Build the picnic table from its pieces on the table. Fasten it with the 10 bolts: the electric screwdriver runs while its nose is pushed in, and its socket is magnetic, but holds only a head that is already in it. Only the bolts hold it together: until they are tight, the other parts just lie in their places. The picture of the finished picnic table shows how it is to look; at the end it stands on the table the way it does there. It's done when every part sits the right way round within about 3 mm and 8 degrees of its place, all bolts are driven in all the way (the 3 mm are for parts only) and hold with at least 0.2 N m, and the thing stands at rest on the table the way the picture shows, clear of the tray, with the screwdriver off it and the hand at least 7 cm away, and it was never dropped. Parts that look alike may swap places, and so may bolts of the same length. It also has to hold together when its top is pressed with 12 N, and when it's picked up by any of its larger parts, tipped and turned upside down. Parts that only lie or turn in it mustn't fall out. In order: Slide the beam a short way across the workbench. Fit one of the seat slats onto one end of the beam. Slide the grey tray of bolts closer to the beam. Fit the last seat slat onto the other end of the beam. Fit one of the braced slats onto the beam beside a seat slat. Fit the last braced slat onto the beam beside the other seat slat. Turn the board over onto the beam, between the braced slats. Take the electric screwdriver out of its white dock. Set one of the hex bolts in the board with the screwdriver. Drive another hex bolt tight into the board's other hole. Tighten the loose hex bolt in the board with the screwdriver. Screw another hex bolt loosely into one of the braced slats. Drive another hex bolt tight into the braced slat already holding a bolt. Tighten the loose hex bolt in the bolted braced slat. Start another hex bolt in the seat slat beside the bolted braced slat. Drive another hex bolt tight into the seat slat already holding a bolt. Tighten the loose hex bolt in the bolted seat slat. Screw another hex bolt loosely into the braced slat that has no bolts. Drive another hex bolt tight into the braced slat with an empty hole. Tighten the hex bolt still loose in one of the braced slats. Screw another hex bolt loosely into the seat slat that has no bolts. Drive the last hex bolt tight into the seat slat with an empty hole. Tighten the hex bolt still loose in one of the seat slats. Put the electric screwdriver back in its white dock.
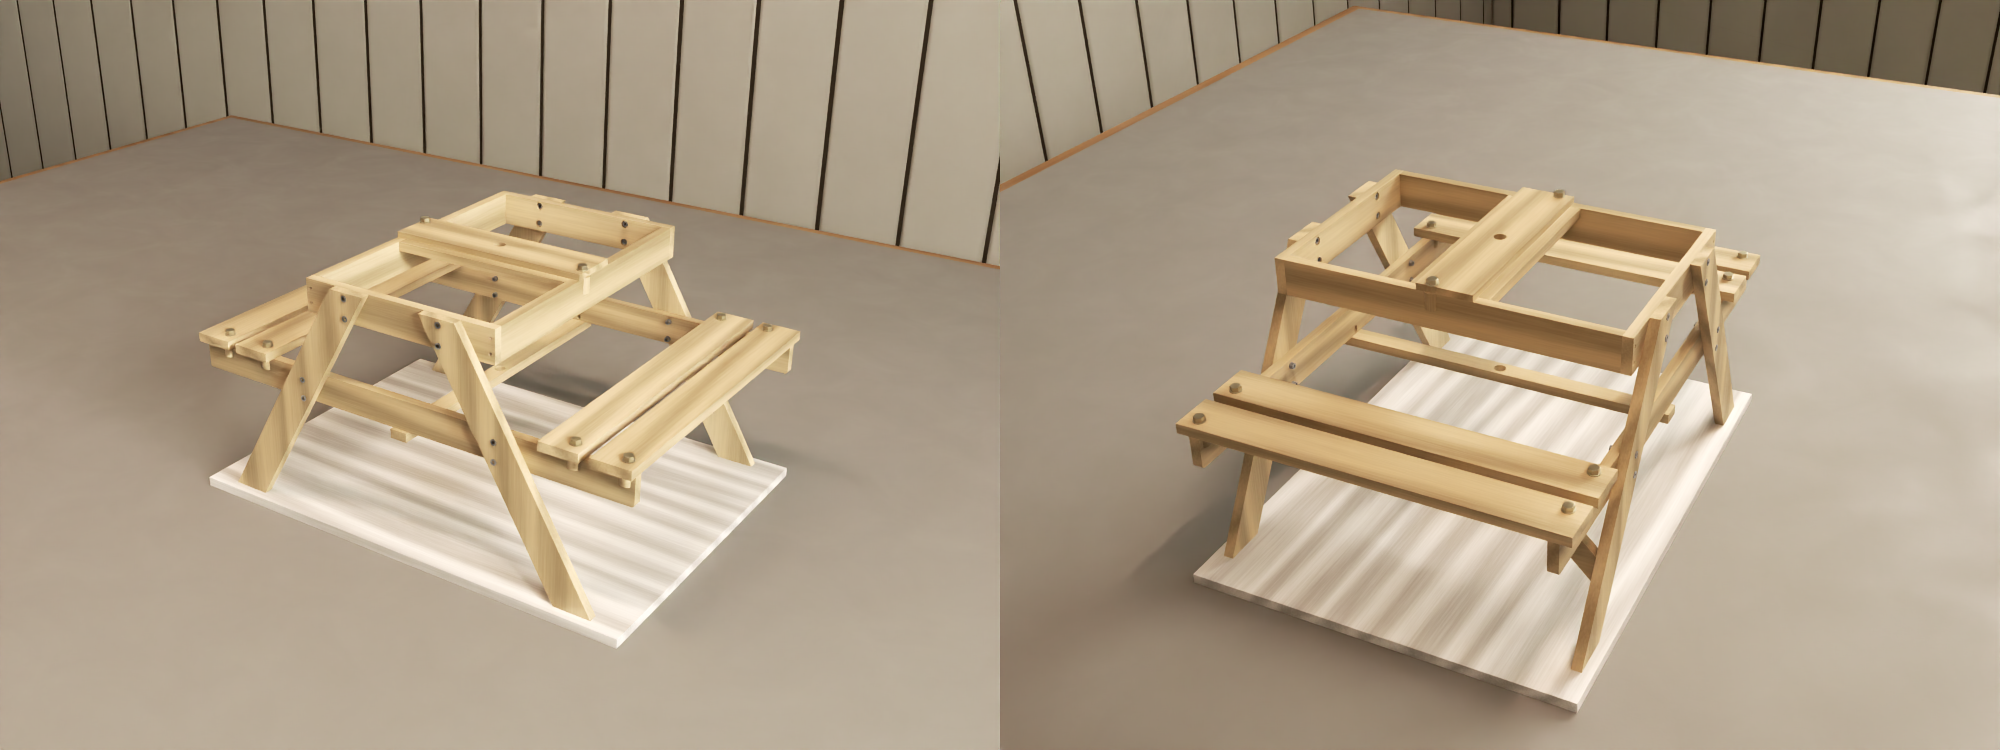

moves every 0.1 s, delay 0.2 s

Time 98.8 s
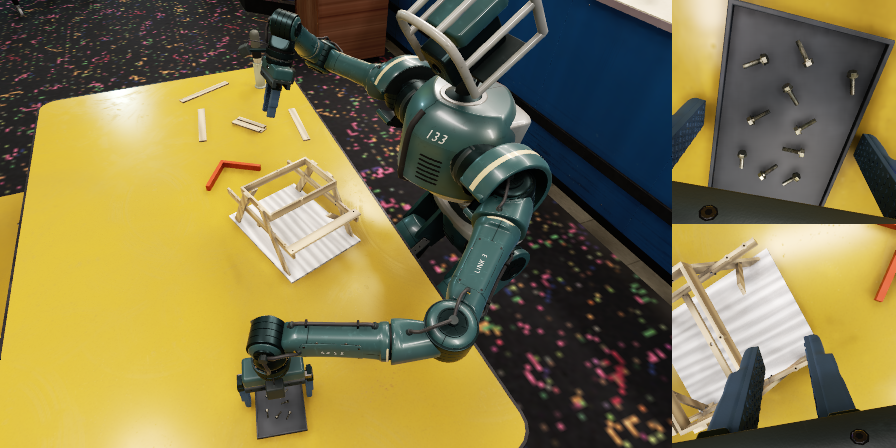C545 R454653508474594477461512591030e487647578 L469720348500600498599501517108e544661349

L499500500500500501490
L499500500500500501490
L499500500500500500490
hold
hold
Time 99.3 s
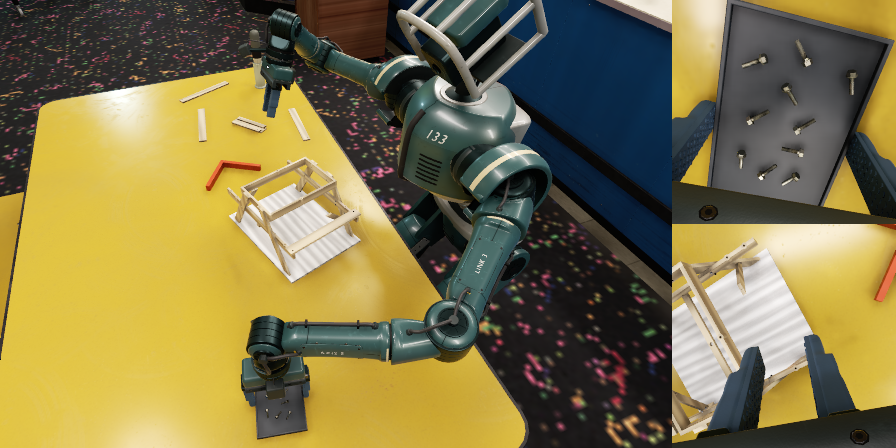C545 R454653508474594477461512591030e487647578 L469720348500600498599500517096e544661350

hold
hold
hold
hold
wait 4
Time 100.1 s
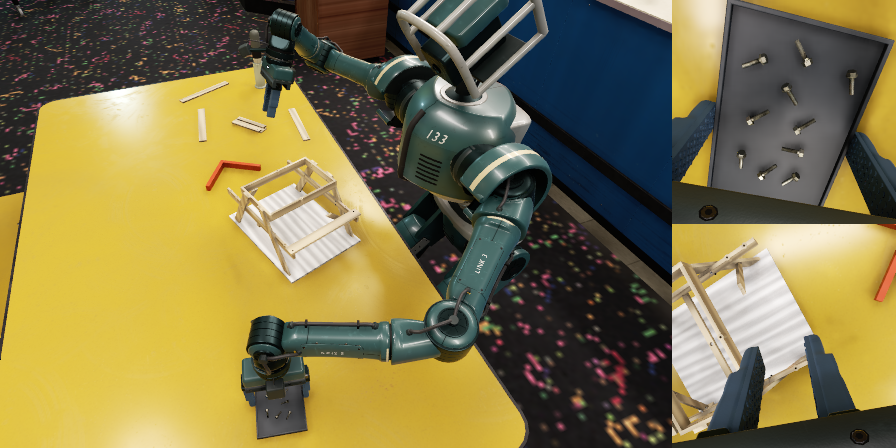C545 R454653508474594477461512591030e487647578 L469720348500600498599500517096e544661350

L501500501
L507499504
L516498510
L526498516
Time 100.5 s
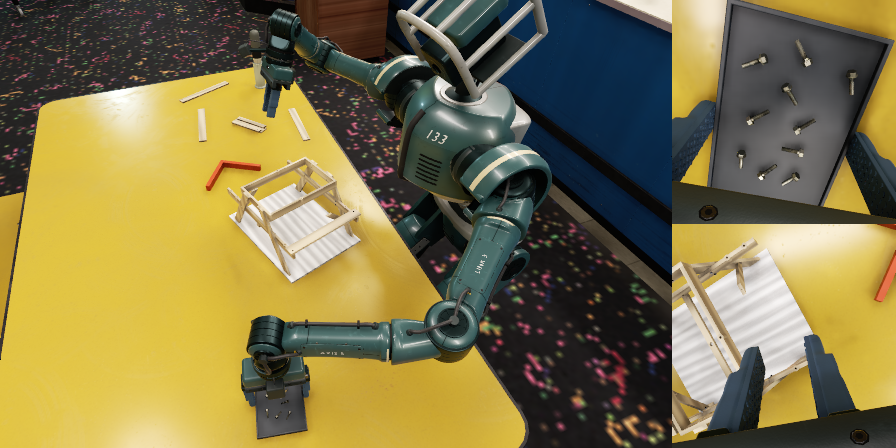C545 R454653508474594477461512591030e487647578 L470720348500600498598500517096e545661349

L532498519e528497486
L534498520501500500500
L533497520
L533497520
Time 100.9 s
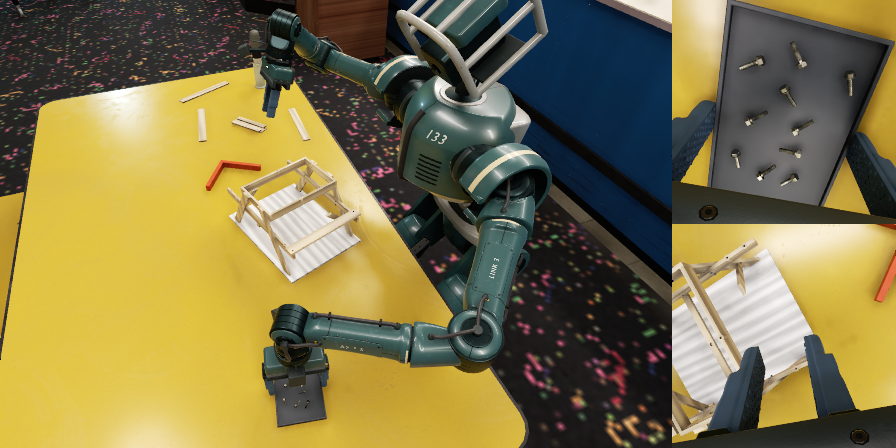C545 R454653508474594477461512591030e487647578 L480720355499600498599501517096e553661345

L532497518
L532497518
L531497518
L531497519
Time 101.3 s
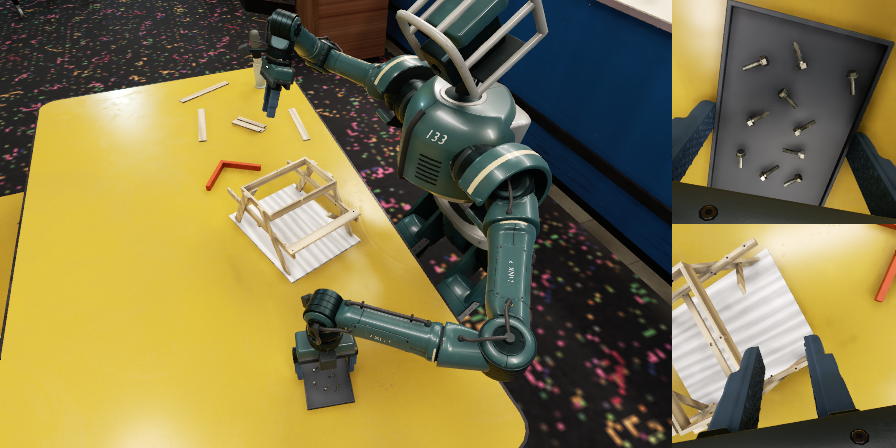C545 R454653508474594477461512591030e487647578 L496720364499600498599502517096e567660340

L531497519
L529498517
L526498515
L521499512
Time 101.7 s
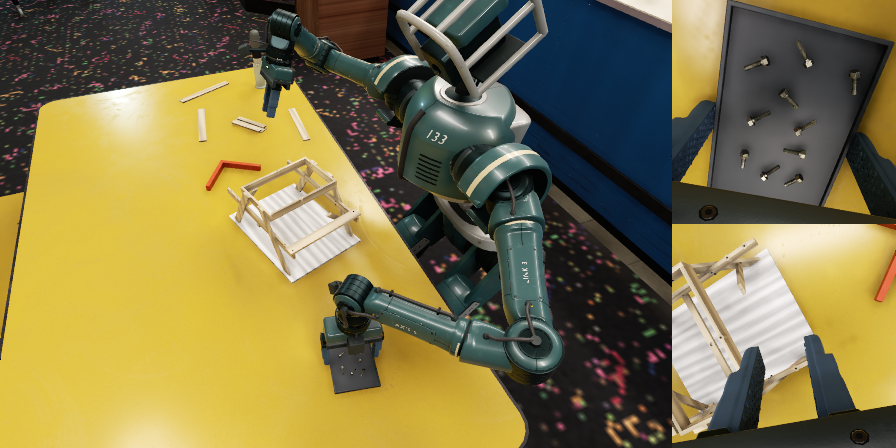C545 R454653508474594477461512591030e487647578 L509720372499600498599502517096e576659339

L514500508
L508500505
hold
hold
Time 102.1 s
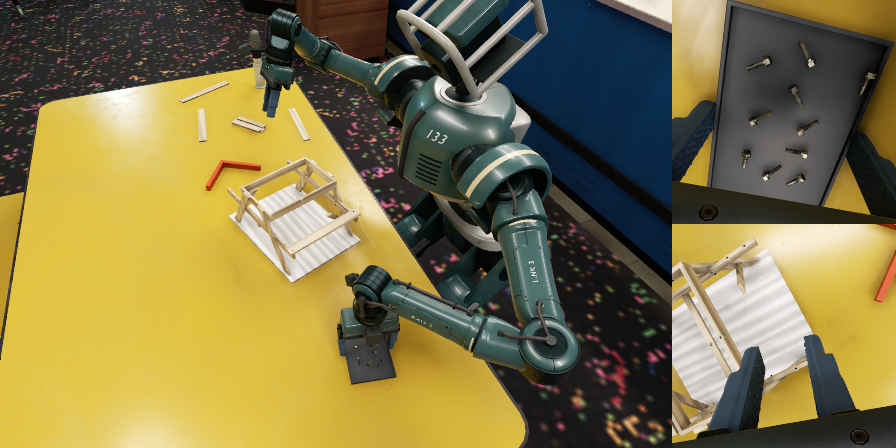C545 R454653508474594477461512591030e487647578 L514720375499600498599502517096e579658338

hold
hold
hold
hold
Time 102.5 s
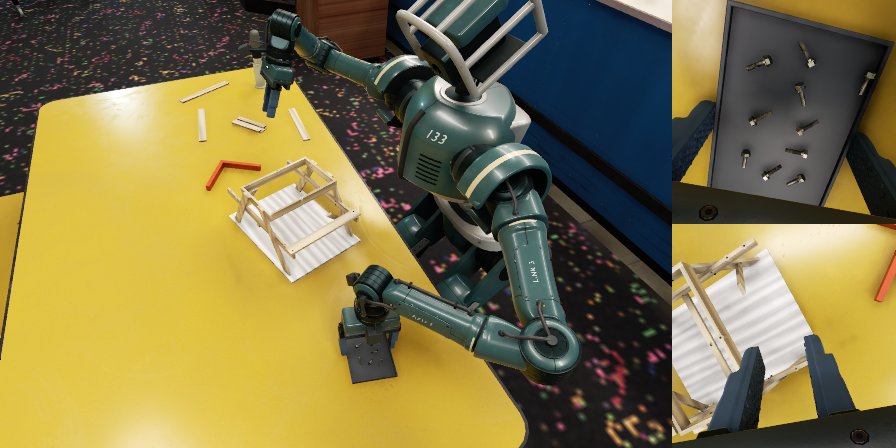C545 R454653508474594477461512591030e487647578 L515720375499600498599502517096e580658338

hold
hold
hold
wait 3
R500500500500500500534 L500500500500500499514
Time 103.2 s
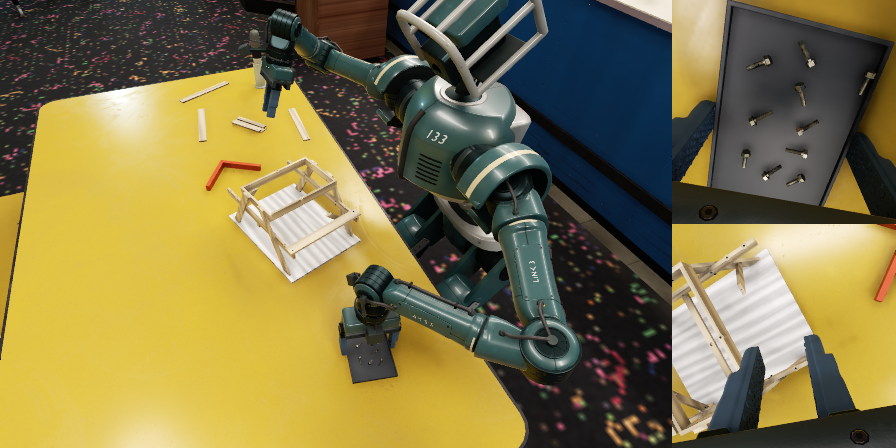C545 R454653508474594477461512591030e487647578 L515720376499600498599502517096e580658338

R494507502502497499500e500498500
R485517505506493497500 L500499500500500500500e499496499
R476525507509489495500 L499490500
R471531509510486493500 L498477499
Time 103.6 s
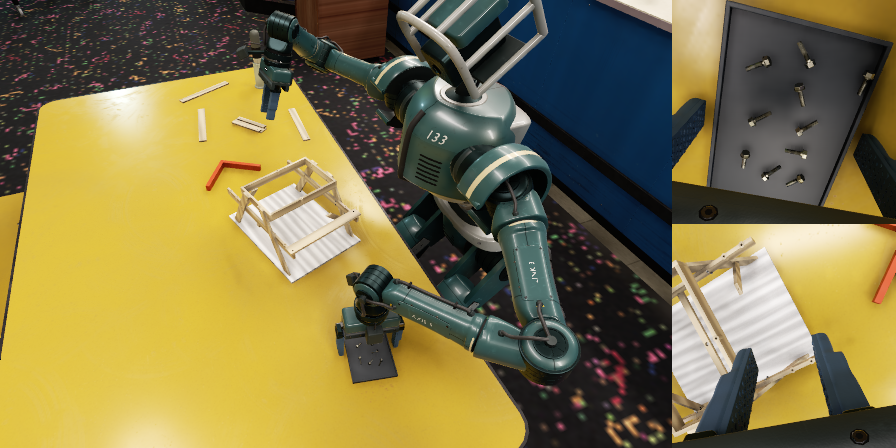C545 R451656509477595479457509590050e487647578 L515720376499600498599501517110e579658338

R468535510511485492500e490503489 L499469498500493500500
R467536511511485492500 L500464496500485501500e504489498
R471532510510486493500e487503486 L499467495501477502500
R476526508508488494500 L497472494501472502500
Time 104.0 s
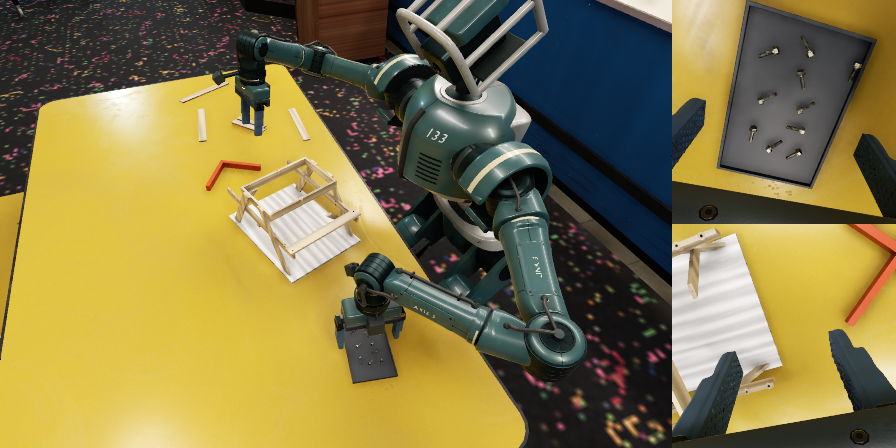C545 R437671513492599491439502579064e482650572 L515707375498600498596502527110e580653338

R481515506505491496500e492495490 L496472494501469502500
R488512504503494497500 L496474494501469502500
R494507502 L496475494501469502500
R498503501 L497475493502469502500
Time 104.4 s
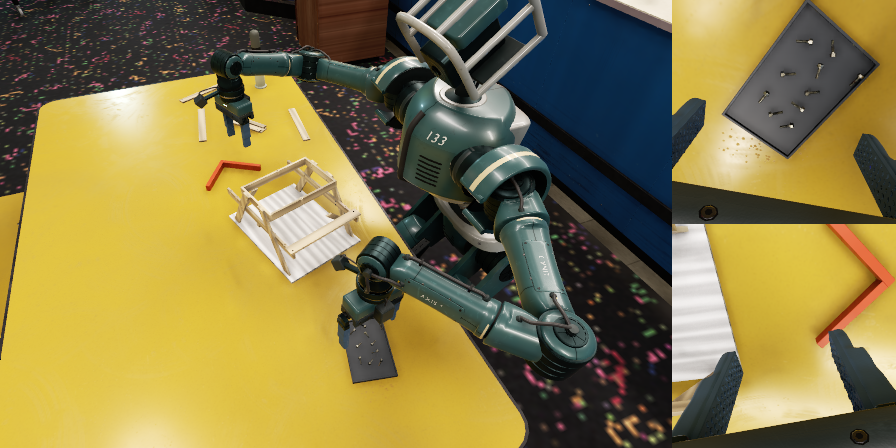C545 R429679515500600499428501570064e478649567 L514695373495600498575505566110e581650337

L498473493502469503500
L498474494502469502500
L497474495503469502500
L496473495503469502500
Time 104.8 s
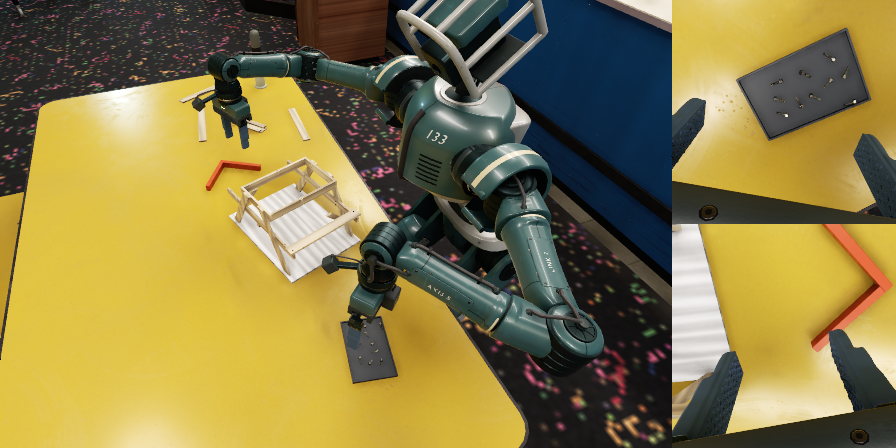C545 R428680516500600500428500569064e478650567 L513684370492600498536504593110e582647337

L497474494503469502500
L497475494503470503500
L497478495503473502500
L497481496503477502500
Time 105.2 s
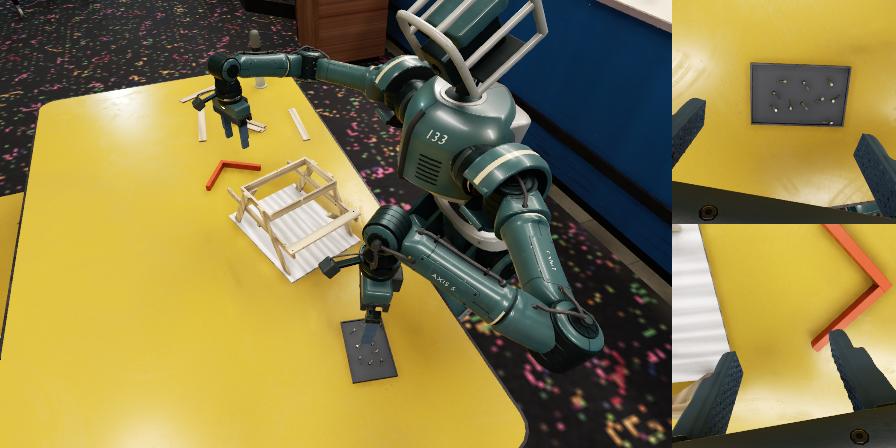C545 R428680516500600500428500570064e478649567 L512674368490599499496501600110e581645337

L498485497502484501500
L499490498501490501500
L500495499501494501500
hold
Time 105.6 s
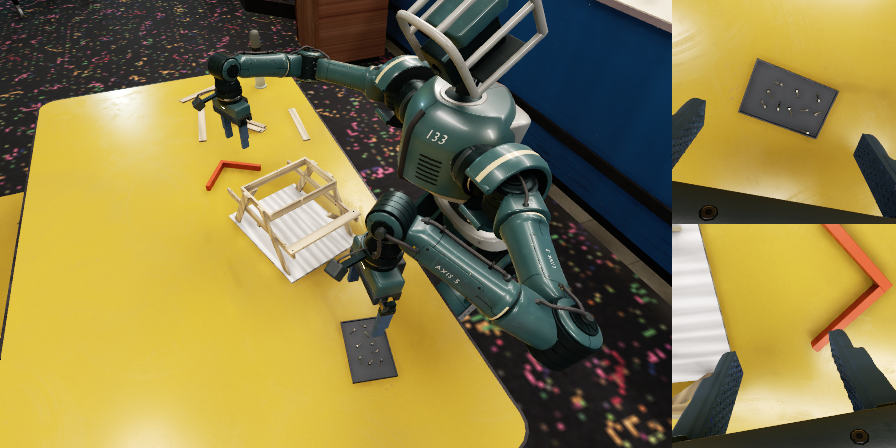C545 R428680516500600500428500570064e478649567 L511666367487599499465496594110e579643337

hold
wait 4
B500498500
B499495500
B499493500
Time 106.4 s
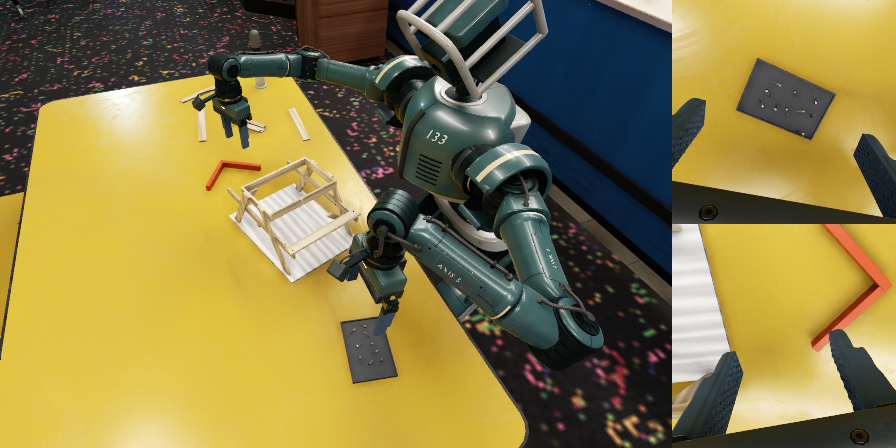C545 R428680516500600500428500570064e478649567 L511665367487599499463496593110e580643337

B499491500
B499489500
B499487500
B499485500
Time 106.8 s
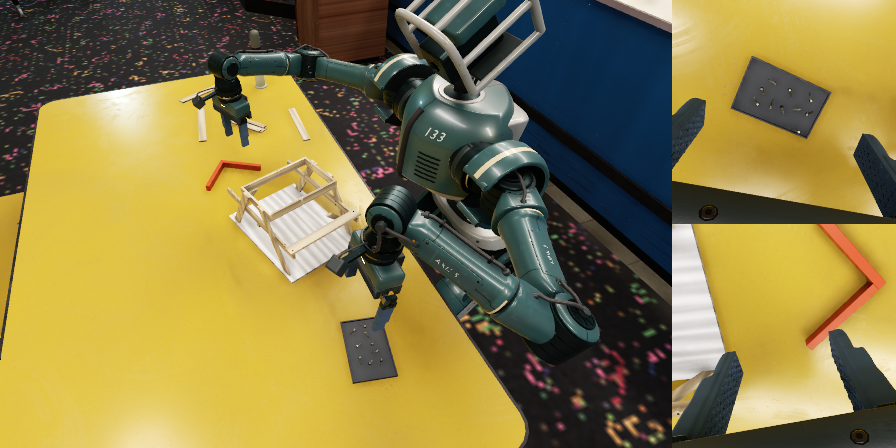C545 R427680519500600500428500570064e477649571 L510666370487599499463496593110e579643341

B499483500
B498481500
B498479500
B498477500
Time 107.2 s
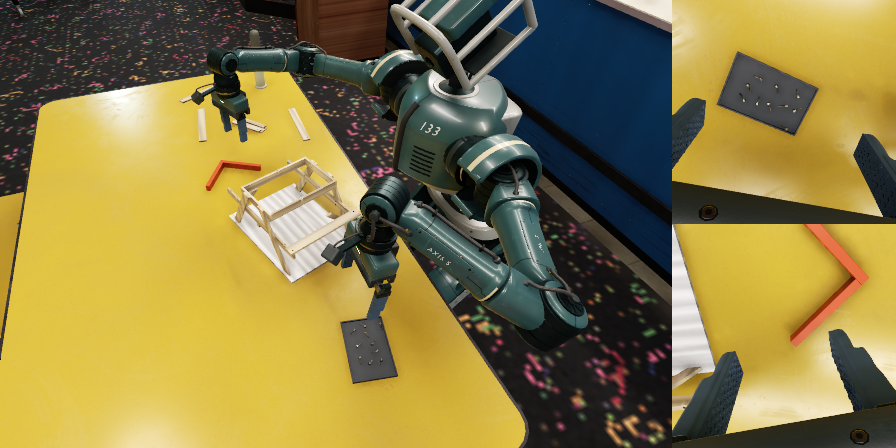C545 R425680525500600500428500570064e475649578 L508666376487599499463496593110e577643348

B498475500
B497473500
B497471500
B497470500
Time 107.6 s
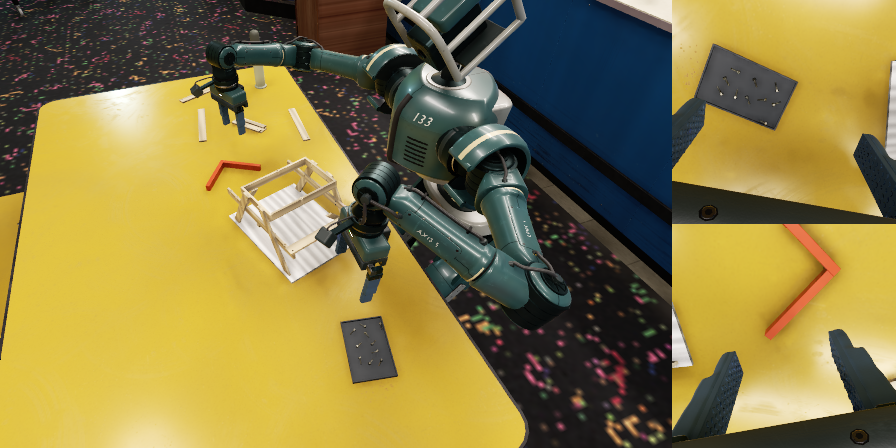C545 R423680534500600500428500570064e473649585 L506666385487599499463496593110e574643355

L499500500 B498469500
B498468500
B497466500
B496465500
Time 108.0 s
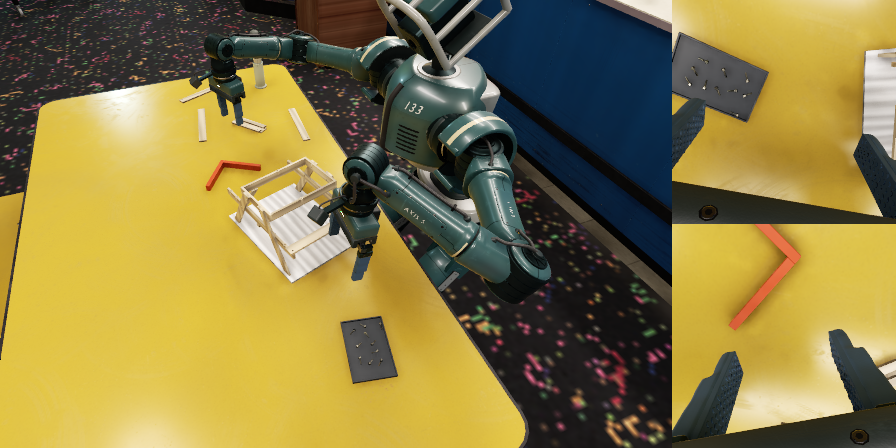C545 R419680547500600500428500570064e469649598 L502665397487599499463496593110e571643368

B496464500
B497463500
B497462500
B497461500
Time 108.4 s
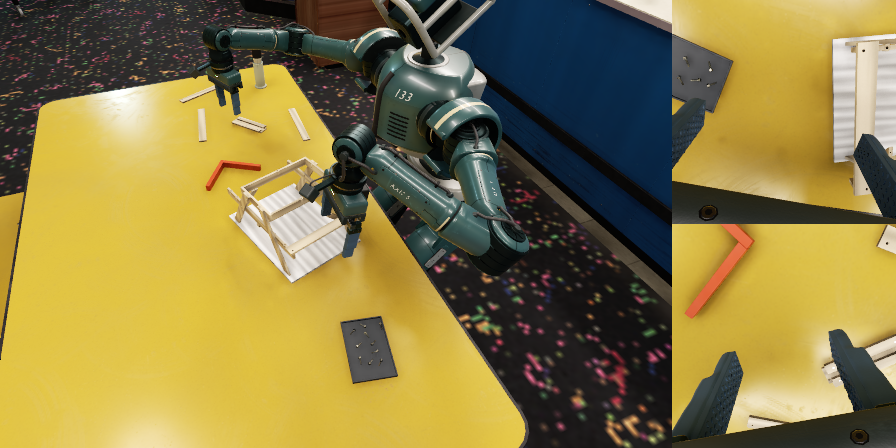C545 R415680563500600500428500570064e464649616 L497666414487599499463496593110e565643387

B496461500
B496460500
B496460500
B497460501
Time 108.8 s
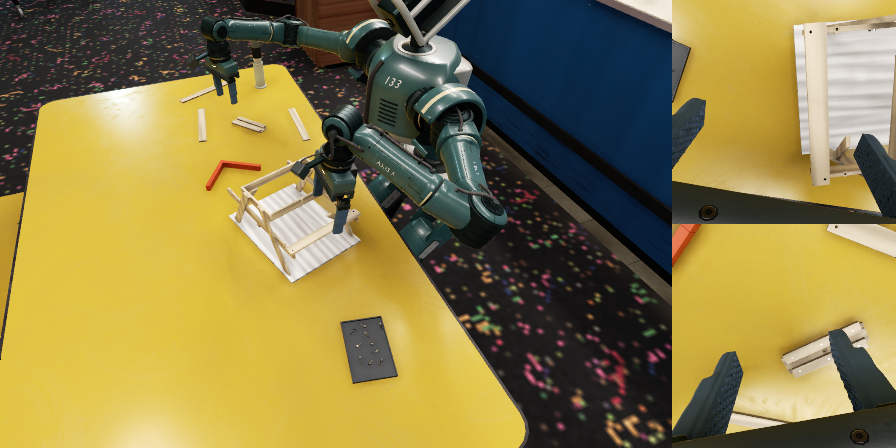C545 R410680577500600500428500570064e461649629 L493666428487599499463496593110e562643399

B497460501
B497459500
B496459499
B496460500
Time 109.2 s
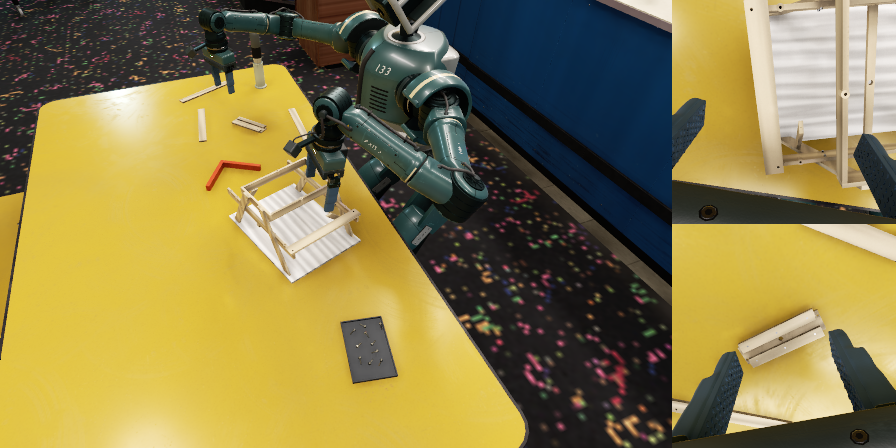C545 R405680594500600500428500569064e455649645 L488666445487599499463496593110e557643416

B496460500
B496460500
B497461500
B497462500
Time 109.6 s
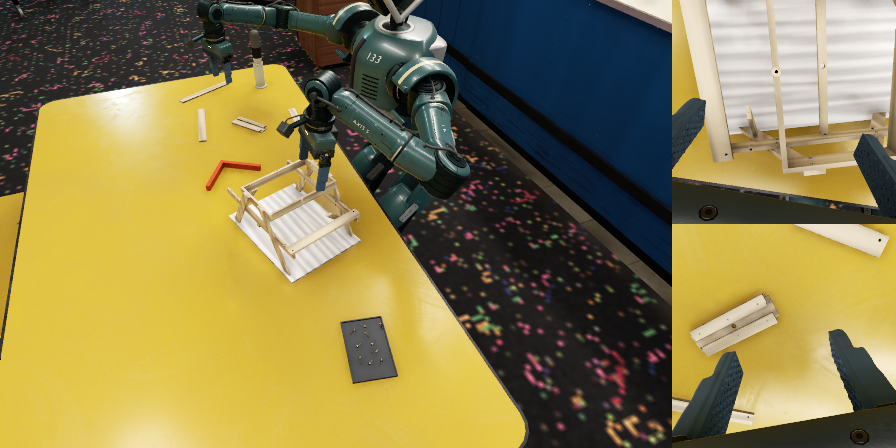C545 R400680613500600500428500570064e449649667 L483666464487599499463496593110e551643437

B497463500
B497464500
B497465500
B497466500
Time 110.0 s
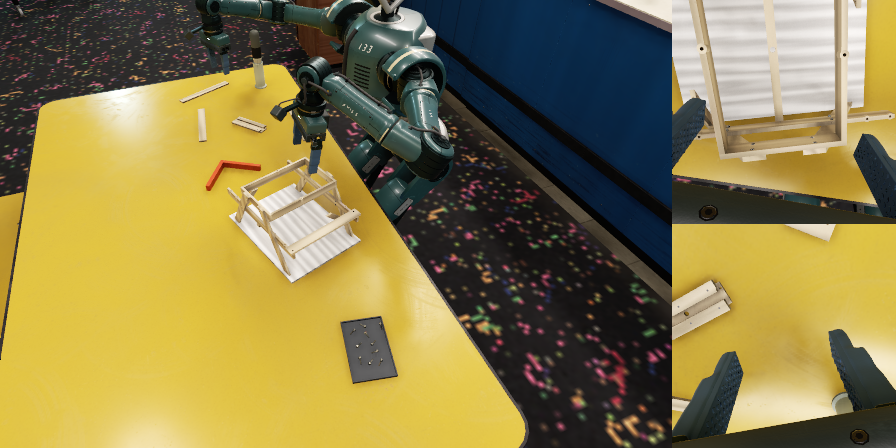C545 R396680627500600500428500569064e446649679 L479666478487599499463496593110e547643449

B497467500
B497468500
B497470500
B497472500
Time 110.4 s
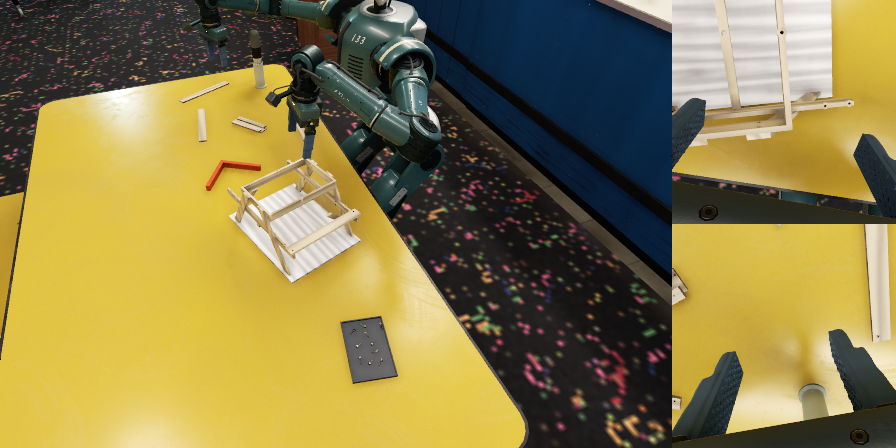C545 R392680642500600500428500569064e442649693 L474665493487599499463496593110e543643463

B497473501
B498475501
B498477500
B498478499
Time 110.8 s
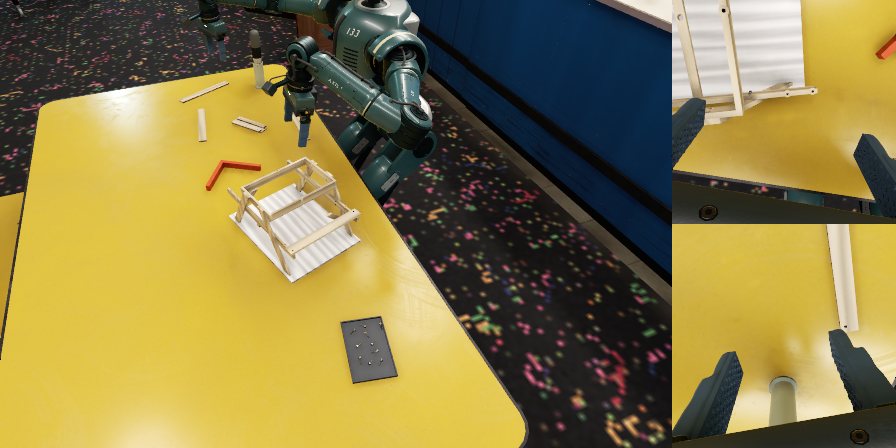C545 R388680654500600500428500569064e438649705 L471666505487599499463496593110e540643476

B498480500
B499482500
B499485500
B499487500
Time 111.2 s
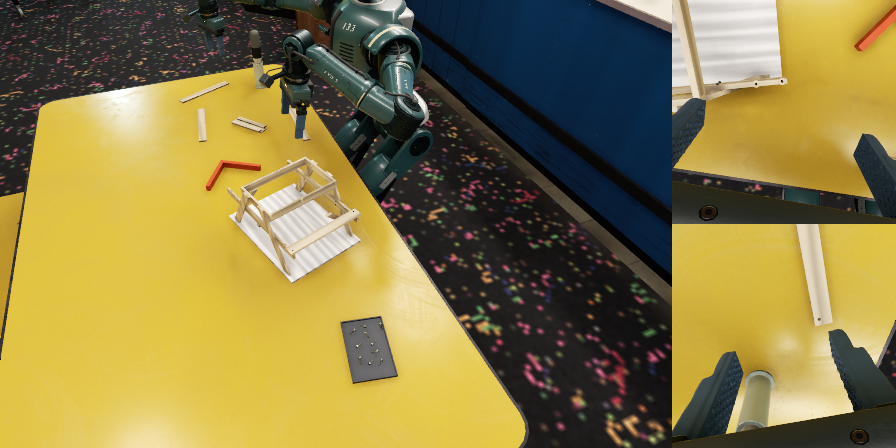C545 R386680663500600500428500569064e436649715 L468665514487599499463496593110e537643485

B499489500
B499490500
B499492500
B499495500
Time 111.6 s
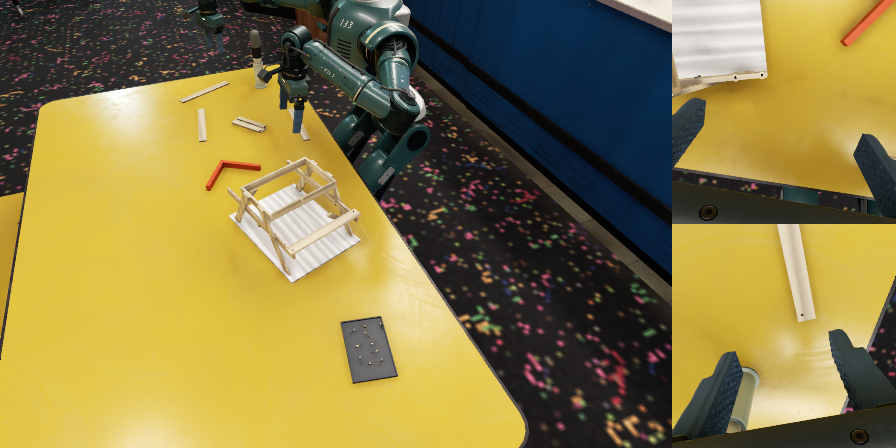C545 R384680669500600500428500569064e434649721 L466665520487599499463496593110e535643491

hold
hold
hold
hold
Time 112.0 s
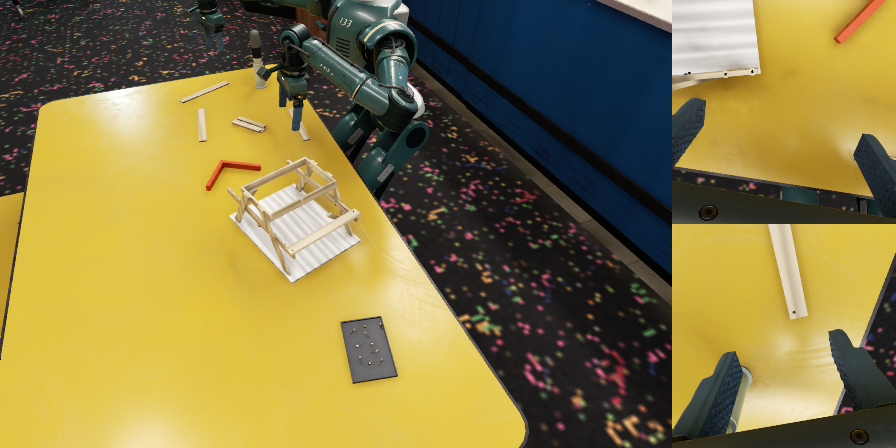C545 R383680671500600500428500569064e433649723 L466665522487599499463496593110e535643493

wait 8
R500499500 L500499500
R500494500e500494500 L500494500e500494500
R500486500e500486500 L500486500e500486500
R500479500e500478500 L500479500e500478500
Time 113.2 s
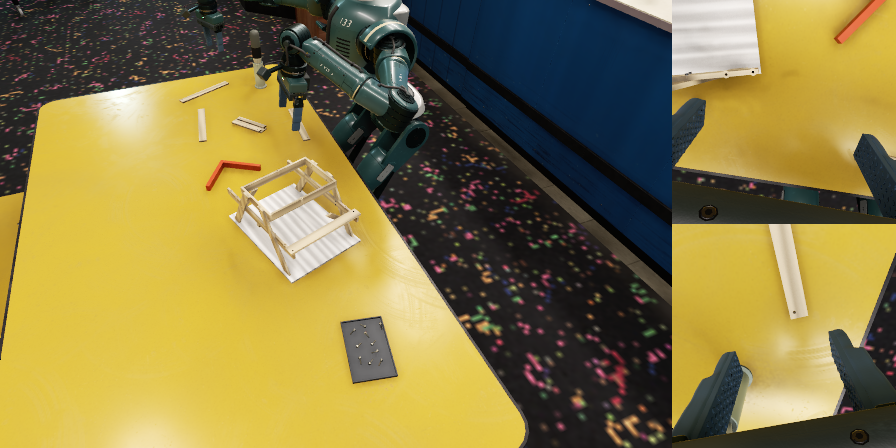C545 R383680671500600500428500569064e433649722 L466665522487599499463496593110e535643493

R500474500e500473500 L500474500e500473500
R500471500e500471500 L500472500e501470500
R500472500e500471500 L500472500e501471500
R500476500e501474500 L500475500e500475500
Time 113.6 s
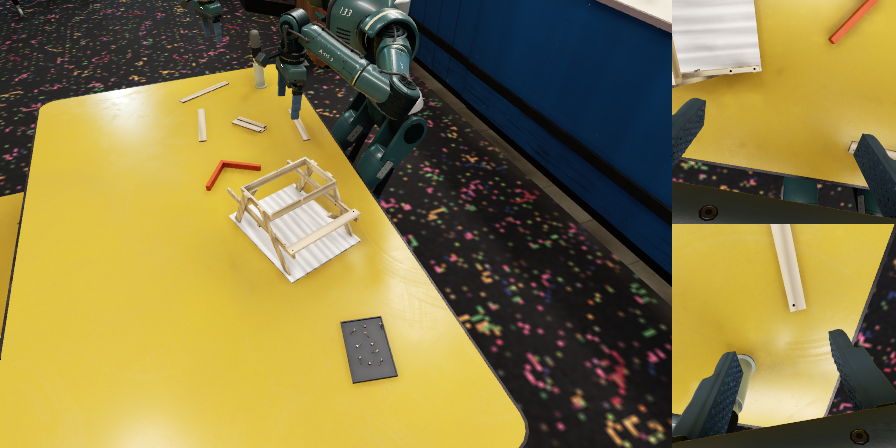C545 R383668671500600500428500569064e433638722 L466654522487599499463496593110e535631493

R500481500e501480500 L500481500e500481500
R500489500 L500489500
hold
hold
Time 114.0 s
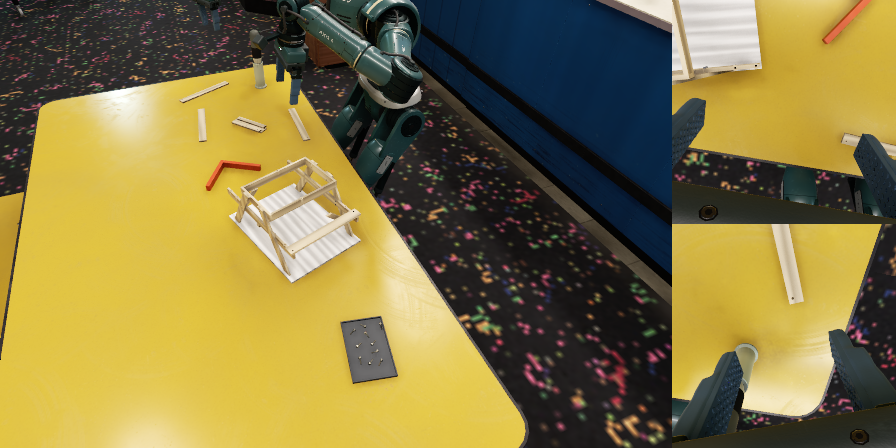C545 R383660671500600500428500570064e433630723 L466645522487599499463496593110e535624493

hold
hold
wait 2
R500502501
R500512502
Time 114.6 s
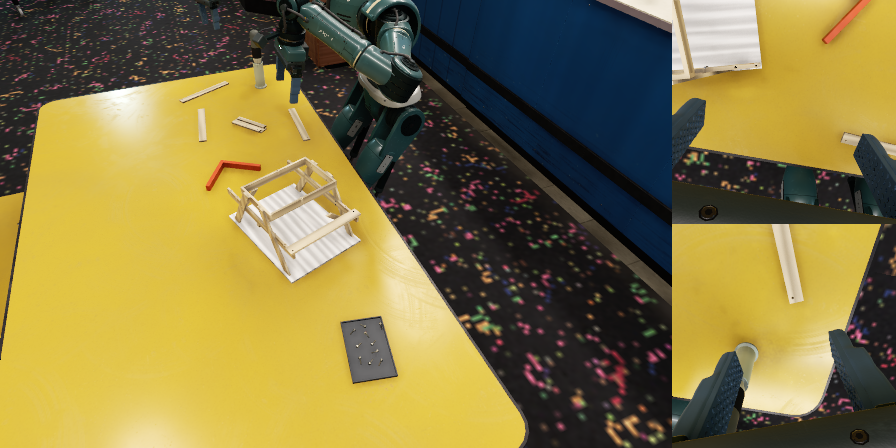C545 R383659671500600500428500569064e433629722 L466645522487599499463496593110e535623493

R499524504
R499536504
R499544503
R500546505
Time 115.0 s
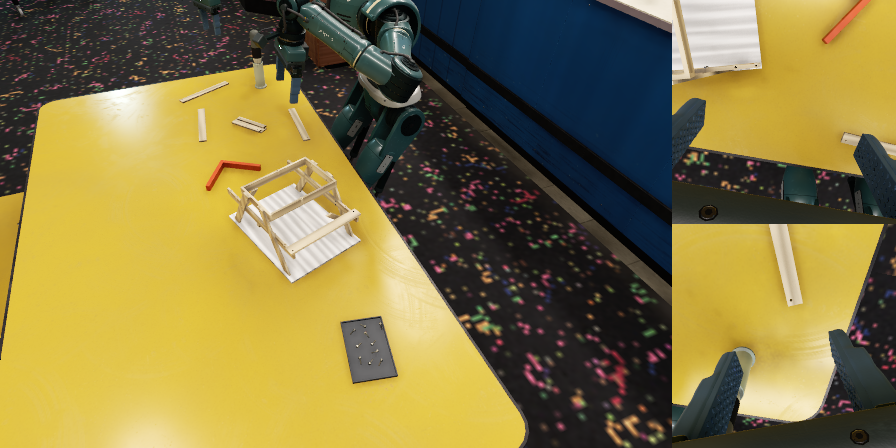C545 R383669672500600500428500570064e435632724 L466645522487599499463496593110e535623493

R500544506
R500538505
R499531504
R499521503
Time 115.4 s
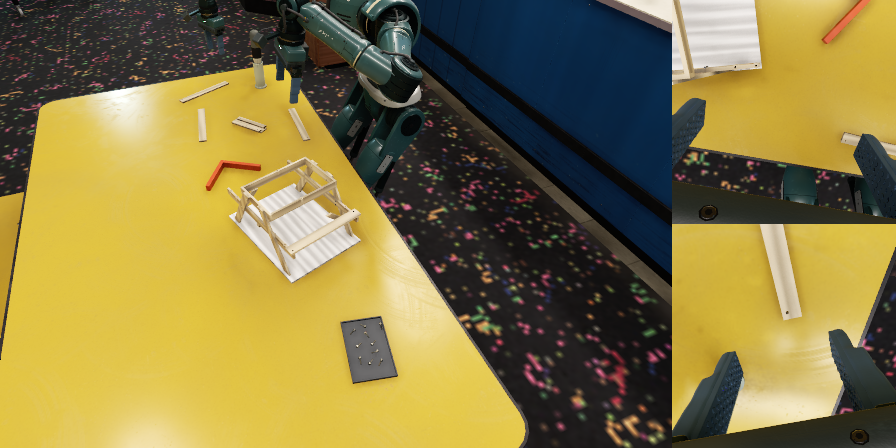C545 R383686674500600500428500569064e437637726 L466645522487599499463496593110e535623493

R499513502
hold
R500501500
hold
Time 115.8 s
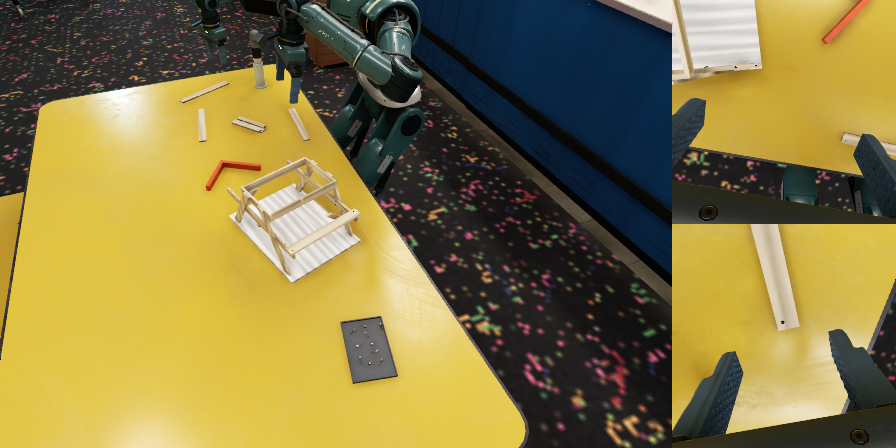C545 R382694675500600500428500569064e438640727 L466645522487599499463496593110e535623493

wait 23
R500501499501500500478
R496508496
R490518491500500500500
R484529485e488510481
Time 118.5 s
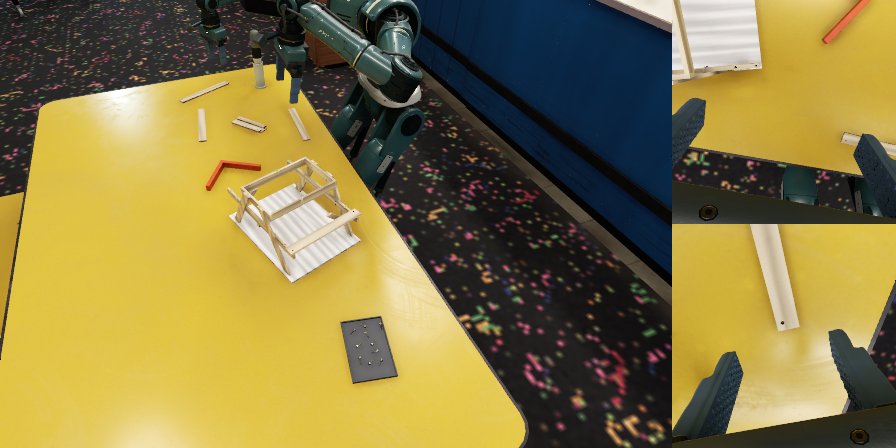C545 R382695675500600500428500569057e437640725 L466645522487599499463496593110e535623493

R481536481
R483536483
R489534489
R494526494
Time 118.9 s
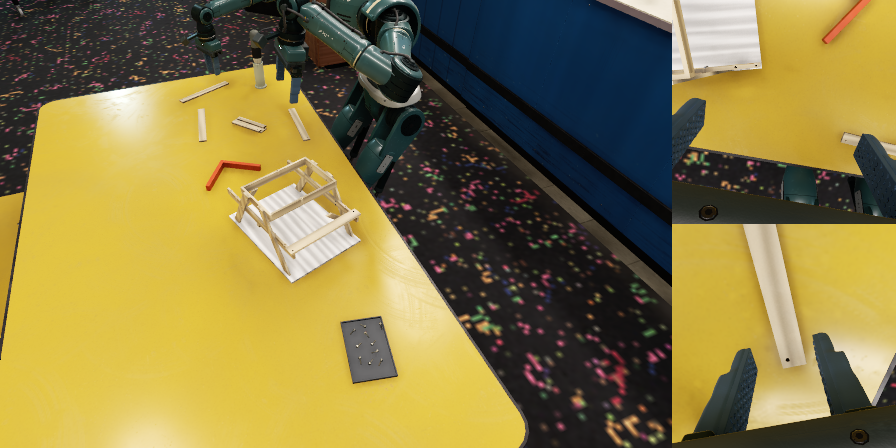C545 R376708668501600500428500569042e432646715 L466645522487599499463496593110e535623493

R498519498
R499512500
R500508500
R500504500
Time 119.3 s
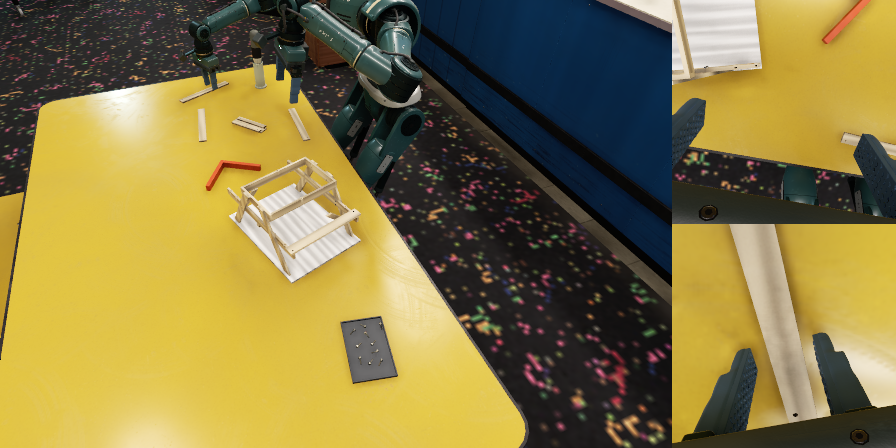C545 R373718666500600500428500569042e431650712 L466645522487599499463496593110e535623493

hold
R500501500500500500460
R500501500500500500460
R500501501500500500462
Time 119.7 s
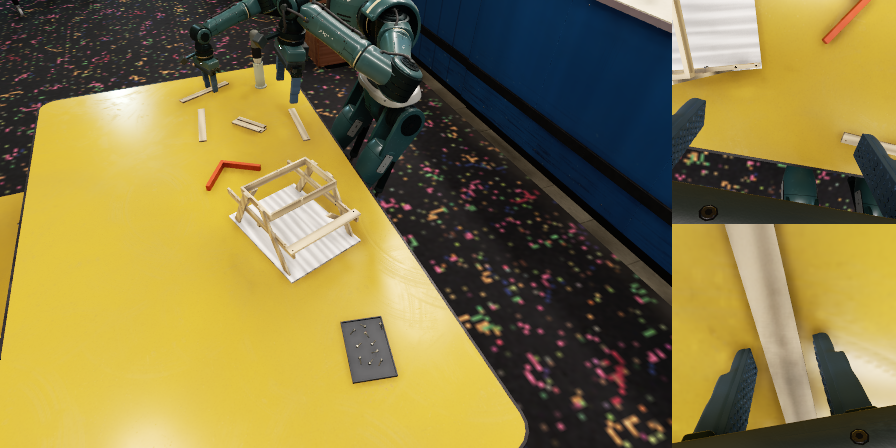C545 R373720666500600500428500569043e431650712 L466645522487599499463496593110e535623493

hold
hold
hold
hold
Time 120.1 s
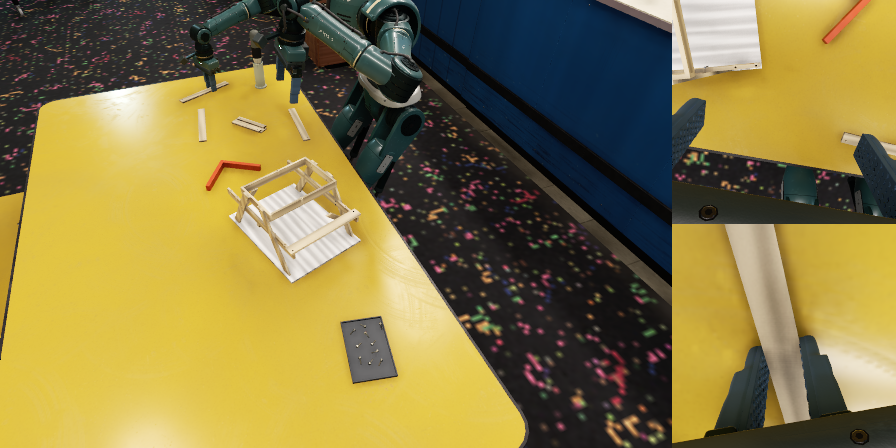C545 R373720666500600500428500569024e431651712 L466645522487599499463496593110e535623493

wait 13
R500498500
R500488500
R500475499
R500465500
R500459500
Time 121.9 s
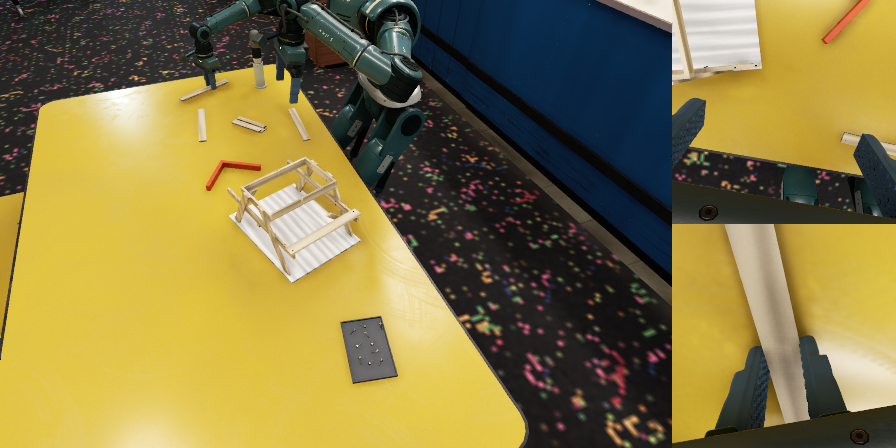C545 R373716666500600500428500569024e431650712 L466645522487599499463496593110e535623493

R501455501e498481507
R503453500500501500500
R507452500500503500500
R512453500499504501500
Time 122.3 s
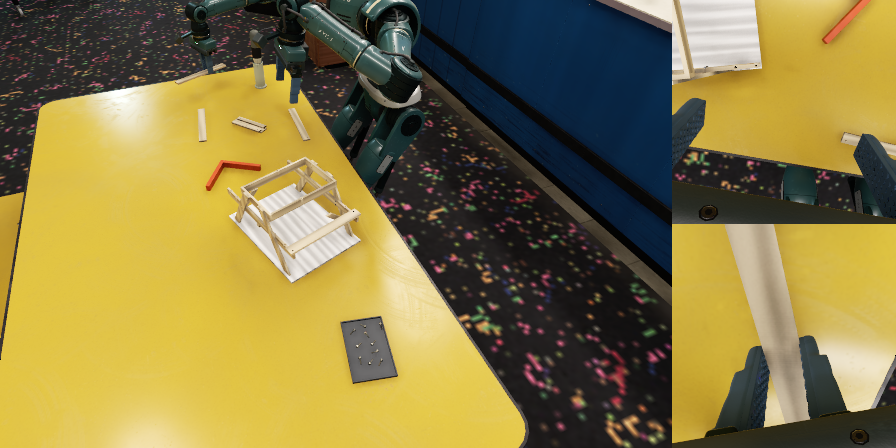C545 R374695666500600500429500570024e431641716 L466645522487599499463496593110e535623493

R518455500498506501500
R524457498498508501500
R529459497498509502500
R532462496498510502500
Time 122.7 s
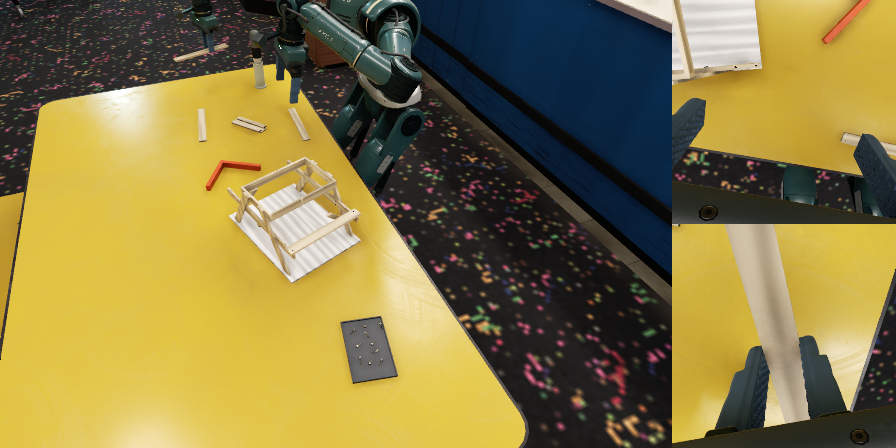C545 R380678666498600498434500575024e432637720 L466645522487599499463496593110e535623493

R533464496497511501500e509486513
R533465496497511501500
R533465496496511501500
R532467497496511501500
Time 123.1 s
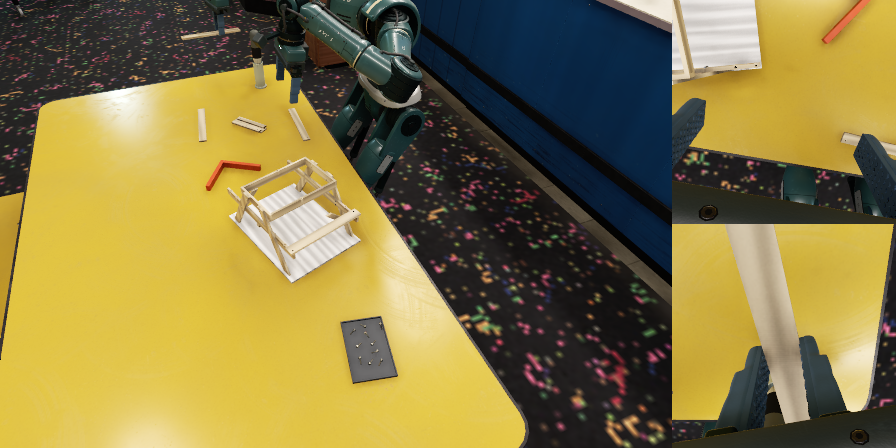C545 R396659665493600495448501585024e437630728 L466645522487599499463496593110e535623493

R528472498497509501500
R522478498498507501500
R515484499498505500500
R509490499499503500500
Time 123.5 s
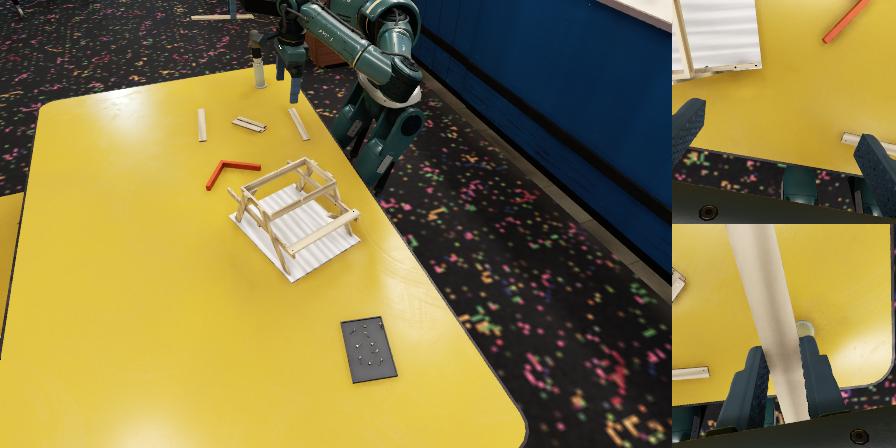C545 R408647664490599492460504591024e440626731 L466645522487599499463496593110e535623493

R505496500
R501499500500501500500
hold
hold
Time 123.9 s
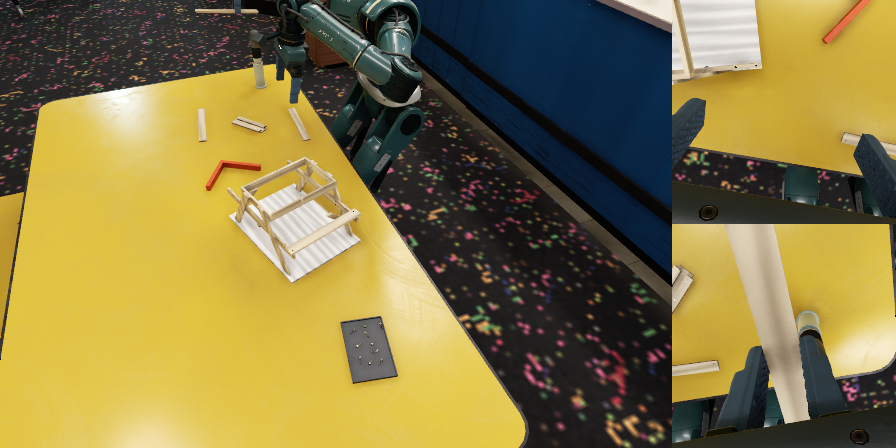C545 R411644664490599491462504593024e440626731 L466645522487599499463496593110e535623493

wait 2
B500505500
B500513500
R501500498 B500521500
B500527500
